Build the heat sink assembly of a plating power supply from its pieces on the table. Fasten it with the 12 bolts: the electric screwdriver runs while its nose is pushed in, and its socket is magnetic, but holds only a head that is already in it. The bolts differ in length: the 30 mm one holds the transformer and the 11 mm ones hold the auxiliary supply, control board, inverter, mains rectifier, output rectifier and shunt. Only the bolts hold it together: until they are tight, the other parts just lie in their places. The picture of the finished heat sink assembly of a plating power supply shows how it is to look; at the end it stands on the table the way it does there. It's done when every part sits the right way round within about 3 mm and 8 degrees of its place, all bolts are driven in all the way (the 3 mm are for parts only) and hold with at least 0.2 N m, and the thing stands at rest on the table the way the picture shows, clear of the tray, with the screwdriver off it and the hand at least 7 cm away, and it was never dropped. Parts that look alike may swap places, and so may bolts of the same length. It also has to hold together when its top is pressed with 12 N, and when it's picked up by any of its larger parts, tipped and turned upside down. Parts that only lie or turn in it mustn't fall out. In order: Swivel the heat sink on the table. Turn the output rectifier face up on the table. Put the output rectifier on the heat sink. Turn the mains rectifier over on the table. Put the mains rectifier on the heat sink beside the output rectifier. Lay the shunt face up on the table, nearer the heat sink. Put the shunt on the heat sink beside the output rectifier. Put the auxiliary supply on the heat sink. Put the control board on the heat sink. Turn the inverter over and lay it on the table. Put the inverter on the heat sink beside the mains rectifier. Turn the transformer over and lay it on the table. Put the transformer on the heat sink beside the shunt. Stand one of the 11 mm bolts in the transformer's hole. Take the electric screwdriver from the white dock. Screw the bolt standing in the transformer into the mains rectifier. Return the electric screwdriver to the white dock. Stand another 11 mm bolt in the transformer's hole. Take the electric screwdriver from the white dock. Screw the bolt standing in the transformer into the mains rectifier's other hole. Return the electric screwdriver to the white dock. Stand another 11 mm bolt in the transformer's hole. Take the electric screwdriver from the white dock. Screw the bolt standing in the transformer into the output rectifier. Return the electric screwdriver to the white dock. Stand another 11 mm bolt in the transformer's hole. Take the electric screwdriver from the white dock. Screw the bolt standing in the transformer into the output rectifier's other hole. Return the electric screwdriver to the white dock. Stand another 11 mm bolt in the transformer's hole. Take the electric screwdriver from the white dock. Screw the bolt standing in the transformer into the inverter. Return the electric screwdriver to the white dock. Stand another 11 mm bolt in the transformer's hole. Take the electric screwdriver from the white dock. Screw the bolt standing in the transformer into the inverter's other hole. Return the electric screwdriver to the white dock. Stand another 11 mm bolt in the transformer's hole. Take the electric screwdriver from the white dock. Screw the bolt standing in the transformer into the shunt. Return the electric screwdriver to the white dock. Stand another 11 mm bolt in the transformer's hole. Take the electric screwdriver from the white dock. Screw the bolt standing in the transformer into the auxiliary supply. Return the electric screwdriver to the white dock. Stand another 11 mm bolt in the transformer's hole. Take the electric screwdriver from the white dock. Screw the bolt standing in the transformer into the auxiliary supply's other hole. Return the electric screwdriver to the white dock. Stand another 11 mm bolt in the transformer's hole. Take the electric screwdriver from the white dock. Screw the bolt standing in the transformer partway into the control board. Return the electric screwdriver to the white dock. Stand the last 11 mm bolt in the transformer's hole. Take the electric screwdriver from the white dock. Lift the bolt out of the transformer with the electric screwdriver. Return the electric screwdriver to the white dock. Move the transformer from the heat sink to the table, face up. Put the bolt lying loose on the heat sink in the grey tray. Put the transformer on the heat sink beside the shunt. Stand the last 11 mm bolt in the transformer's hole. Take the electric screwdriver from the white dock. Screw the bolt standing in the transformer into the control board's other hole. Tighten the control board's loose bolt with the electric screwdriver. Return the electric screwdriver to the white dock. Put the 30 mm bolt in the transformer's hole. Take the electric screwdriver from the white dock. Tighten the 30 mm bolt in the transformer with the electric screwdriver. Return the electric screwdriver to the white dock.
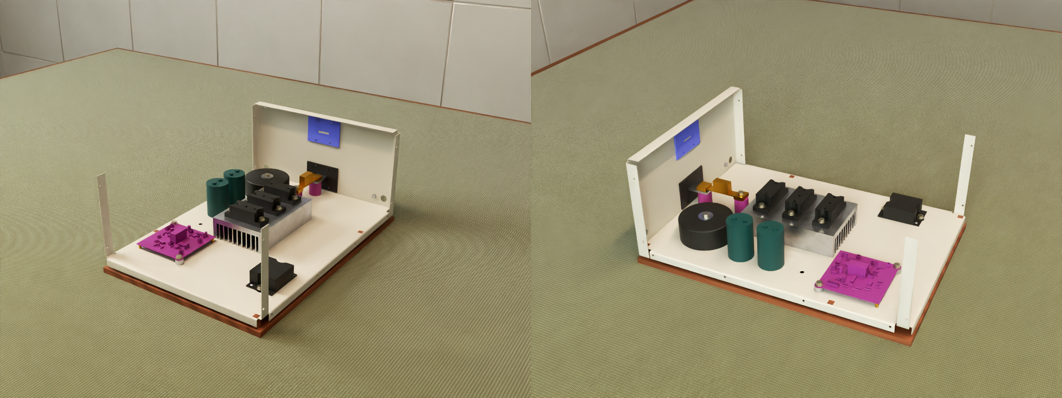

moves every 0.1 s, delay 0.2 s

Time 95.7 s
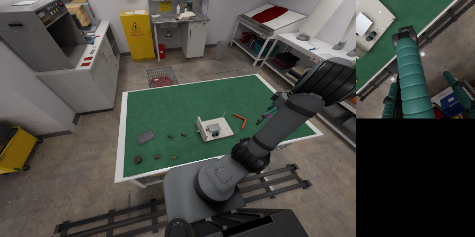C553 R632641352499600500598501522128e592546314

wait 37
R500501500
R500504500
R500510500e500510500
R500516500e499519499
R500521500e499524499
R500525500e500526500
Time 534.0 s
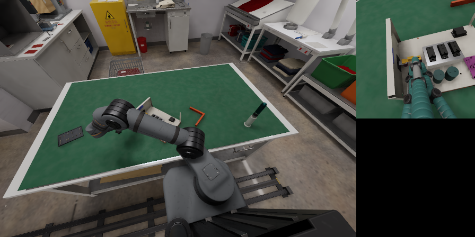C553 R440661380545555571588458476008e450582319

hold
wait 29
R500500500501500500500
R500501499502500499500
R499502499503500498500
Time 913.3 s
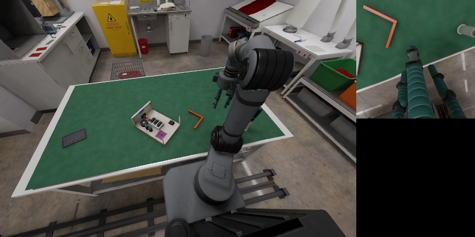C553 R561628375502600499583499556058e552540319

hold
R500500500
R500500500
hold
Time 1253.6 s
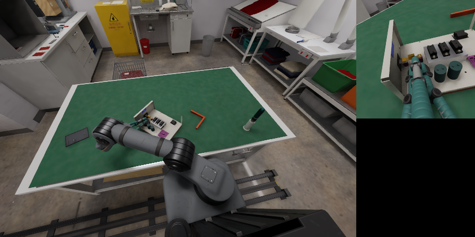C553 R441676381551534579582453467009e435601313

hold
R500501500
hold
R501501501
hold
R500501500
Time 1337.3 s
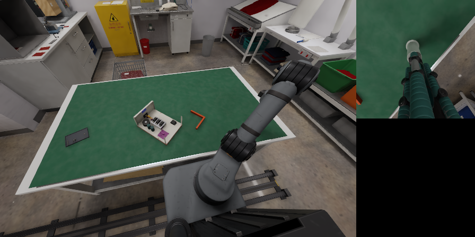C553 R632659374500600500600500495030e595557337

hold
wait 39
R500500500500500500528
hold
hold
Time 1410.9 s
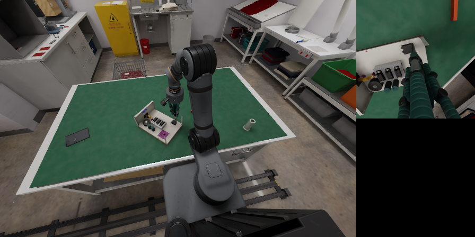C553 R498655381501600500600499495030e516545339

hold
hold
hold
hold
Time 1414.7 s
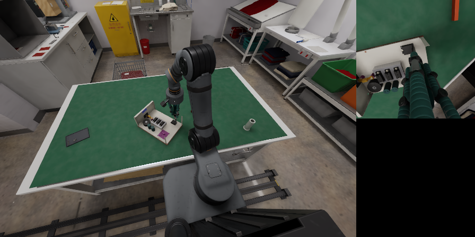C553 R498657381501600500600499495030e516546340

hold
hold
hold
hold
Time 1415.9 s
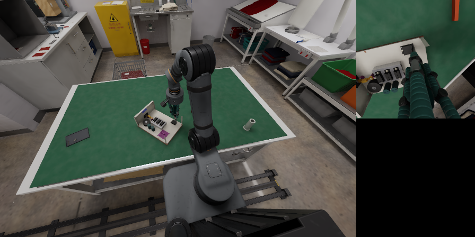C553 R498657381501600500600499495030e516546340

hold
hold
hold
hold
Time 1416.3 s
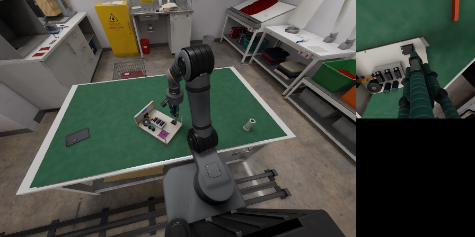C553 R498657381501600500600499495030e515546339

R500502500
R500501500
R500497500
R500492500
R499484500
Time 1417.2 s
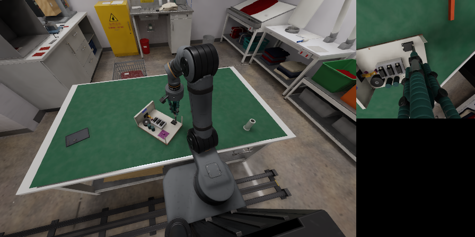C553 R498648381501600500600499495030e517544335

R505454500
R513461499
R524473499
R537485499
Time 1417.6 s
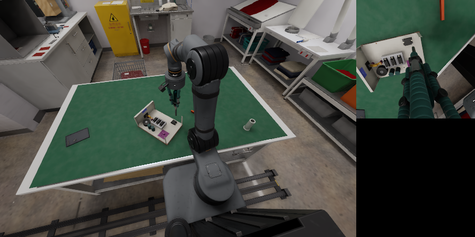C553 R499628381500600501600500495030e521541328

R546494498
R551498497
R552499496
R551499496
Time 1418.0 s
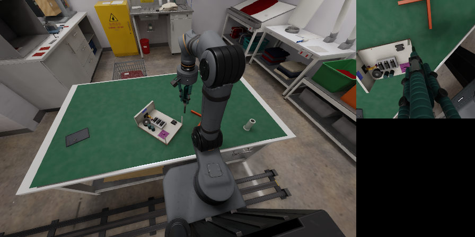C553 R516622380500600500600500495030e529540324

R551499497
R551499497
R551499497
R551499497
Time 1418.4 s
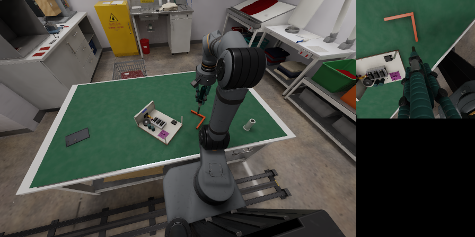C553 R539622379500600500600500495030e539539320

R551500497
R551500498
R552499498
R551499497
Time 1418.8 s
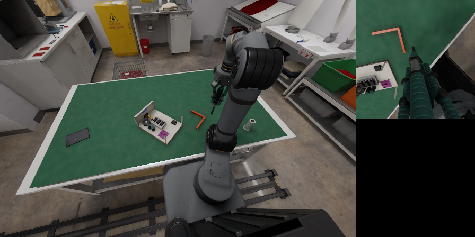C553 R561622378500600500600500495030e548540320

R551499496
R551499496
R551499497
R552500497
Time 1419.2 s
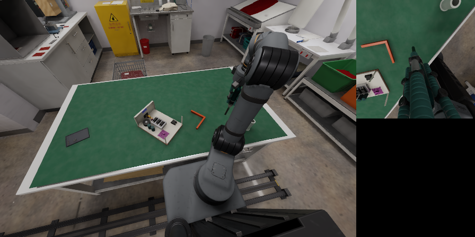C553 R584622377500600500600500495030e559541323

R552501497
R550504497
R548508498
R546514498
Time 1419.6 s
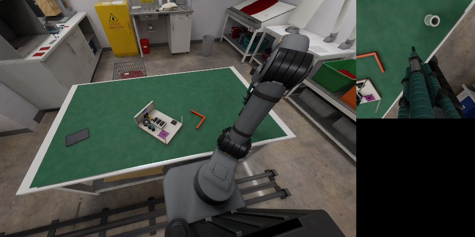C553 R606623376500600500600500495030e571543326

R544519498
R537523498
R527525498
R516528500
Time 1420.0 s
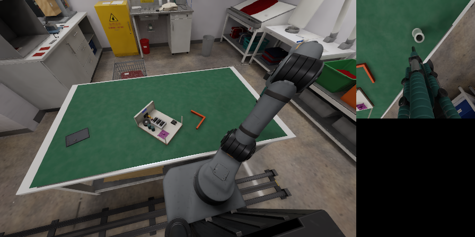C553 R626630375500600500600500495030e585549331

R507530500
R501532501
R499532501
R498529500
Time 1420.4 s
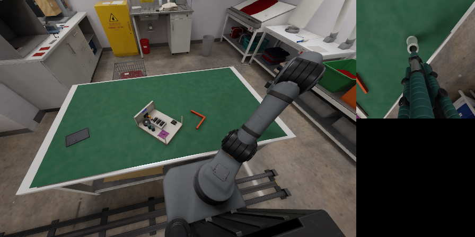C553 R633643374500600501600500495030e593553333

R499525500
R499519501
R499513501
R499507500
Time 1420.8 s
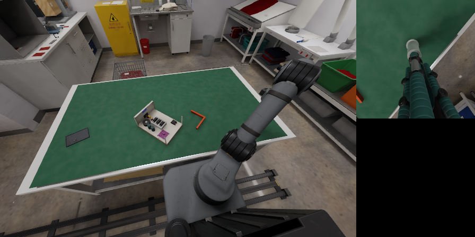C553 R633656374500600501600500495030e595556336

R499504500
R500501500
hold
hold
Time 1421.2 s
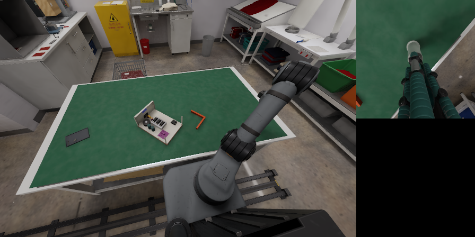C553 R633660375501600501600499495030e596557337

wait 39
R500500500500500500528
hold
hold
hold
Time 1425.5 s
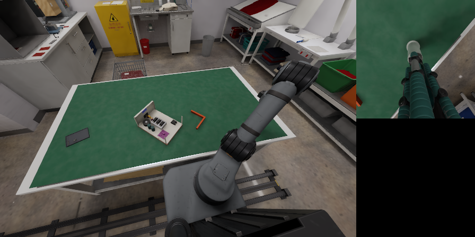C553 R633660375500600501600500495031e596557338

hold
hold
hold
hold
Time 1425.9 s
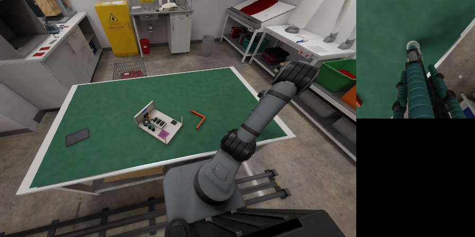C553 R633660375500600501600500495058e596557338

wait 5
R500499500
R500495500
R500486500
R500477500
R500467500
R499461500
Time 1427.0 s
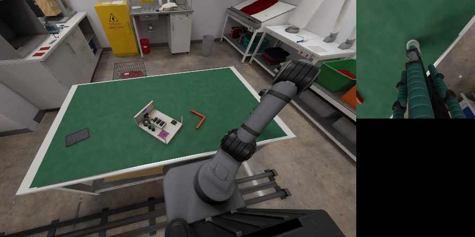C553 R633655374500600501600500495058e595556337

R498459500500499500500
R495462499500498500500
R485470499499496500500
R474479500499493501500
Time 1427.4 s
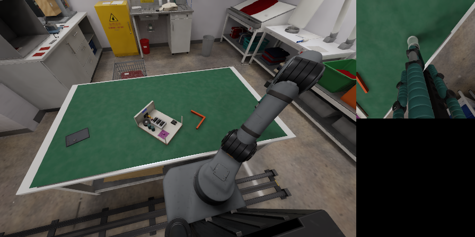C553 R632638375501600501600499496058e592552333

R461489501499490501500
R453496500499489500500
R450499499500488500500
R449500499500487500500
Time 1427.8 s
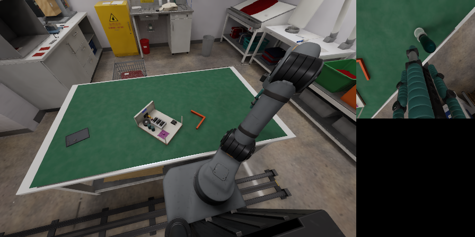C553 R619631375501600501600499508058e583547330

R450500499499487501500
R450500500499487501500
R449500500499487501500
R448500499499487501500
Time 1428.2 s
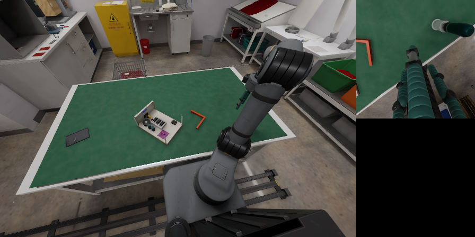C553 R599631374501600501597499525058e569542324

R448500499499487500500
R449500500499487500500
R453499500499488501500
R459499499499490501500
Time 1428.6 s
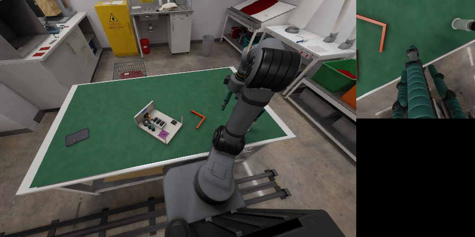C553 R577631374501600501590498543058e557540320

R470500499500492501500
R481500500500495501500
R492500500
R498500501
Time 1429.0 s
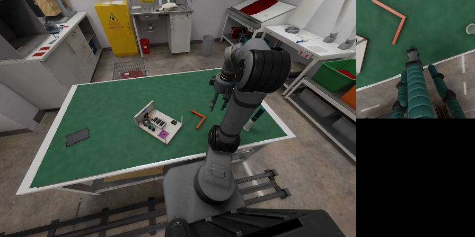C553 R558630373501600501581499558058e550539317

hold
hold
hold
B500503500
B500510500
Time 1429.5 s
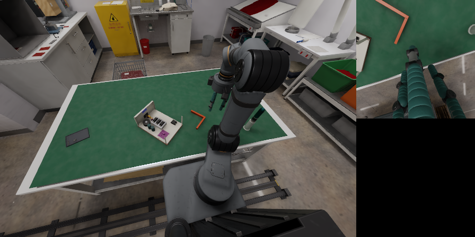C553 R557630373501600500581499558058e549539317

B500520500
B501530500
B501539500
B501547500
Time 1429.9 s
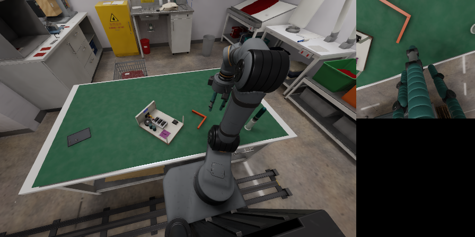C553 R556631373500600500581500558058e549539317

B501554500
B501559500
B502563500
B501566500
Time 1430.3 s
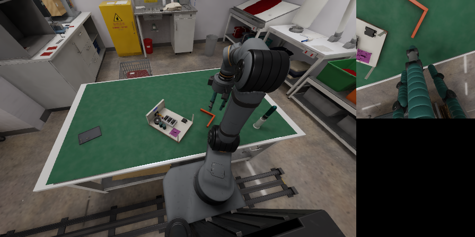C553 R557630373500600500581500558058e549539317

B501567501
B502567501
R500500500 B501565500
B501562500
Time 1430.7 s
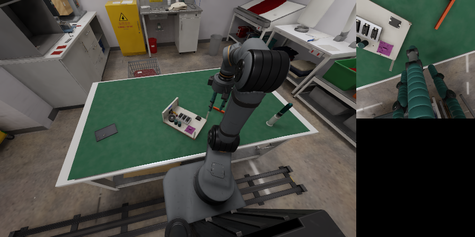C553 R557630373500600500581499558058e549539317

B502557500
B501551500
B500544500
B501535500
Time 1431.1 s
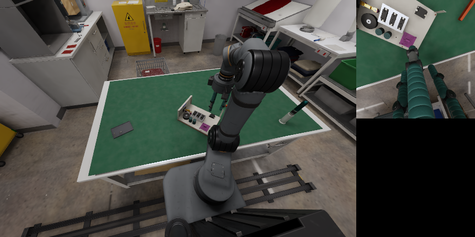C553 R557630373501600500581499558058e550539317

B501526500
B500517500
hold
hold
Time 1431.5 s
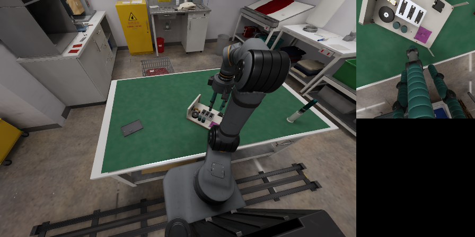C553 R557630373501600500581499558058e550539317

hold
hold
hold
hold
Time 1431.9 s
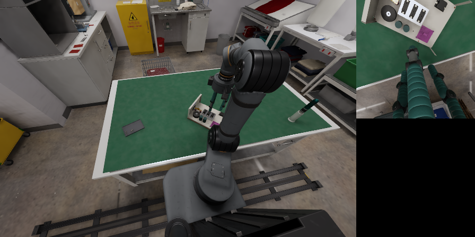C553 R557630373501600500581499558058e549539317

hold
hold
hold
hold
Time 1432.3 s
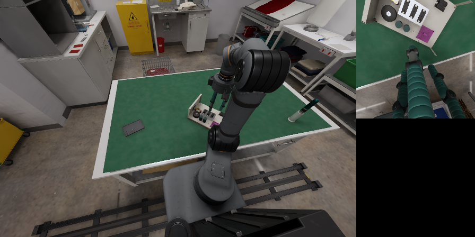C553 R557630373500600500581499558058e549539317

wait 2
R500500500500500500476
R496502500
R489504500
R478508500
R467512500
R458515500
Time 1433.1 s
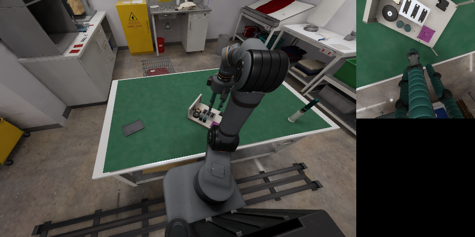C553 R555631373500600500581499558046e548539317

R453517500
R451518499
R452518499
R452517499
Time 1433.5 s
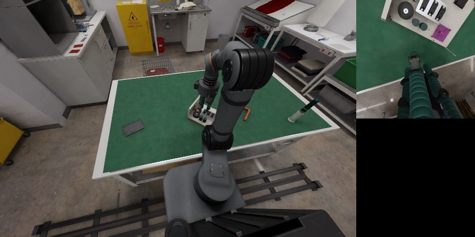C553 R538638373501600500581499558034e541539320

R452518499
R452518499
R452517500
R452516500
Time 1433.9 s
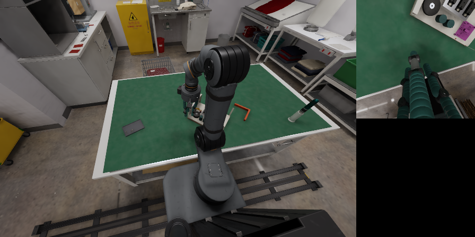C553 R516646373501600500581499558034e530540325

R453517500
R453518500
R452518500
R451517500500500502500
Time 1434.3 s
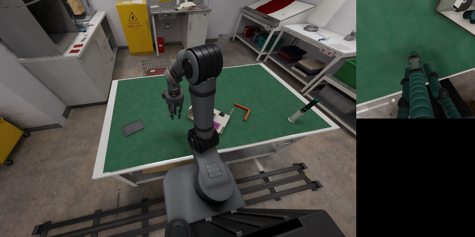C553 R495654372502600499581499558034e516543332

R451517500
R452517500
R451518500
R451518500
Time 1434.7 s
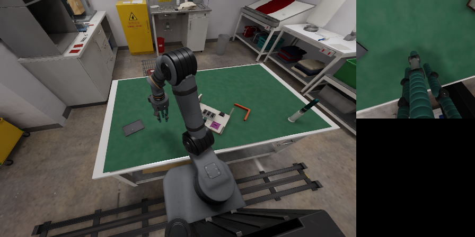C553 R477660372501600499582500558034e500548338

R452517501
R453517501
R453517500
R452517500
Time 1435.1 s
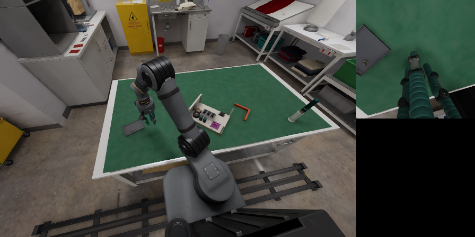C553 R453669372501600499581500558034e483557341

R452518501
R454518501
R458516501
R468511502
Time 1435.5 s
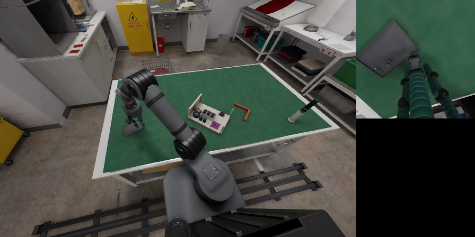C553 R432677371501600499581500558034e468569342

R479506502
R489503502
R496501501
hold
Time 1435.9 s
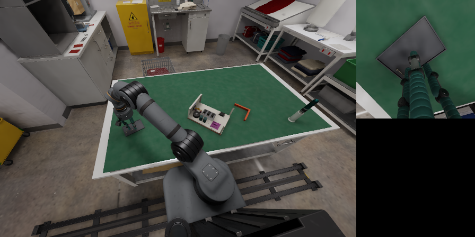C553 R418683371501600499581500558034e458580341

hold
hold
hold
hold
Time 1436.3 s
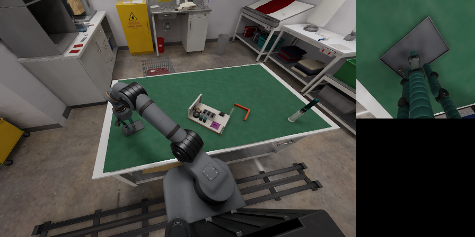C553 R416683371500600499581500558034e458581341

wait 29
R501502501
R502504503500499500500
R503506504
R503506504500499501500
R502506502
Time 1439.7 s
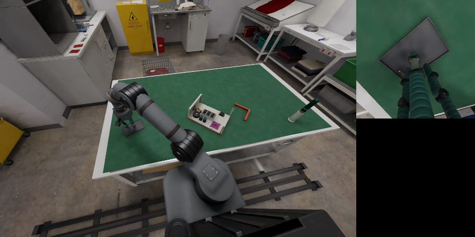C553 R417684372500600499581500559034e458581342

R501505501500499500500
R501504501
R501503500
R503501500
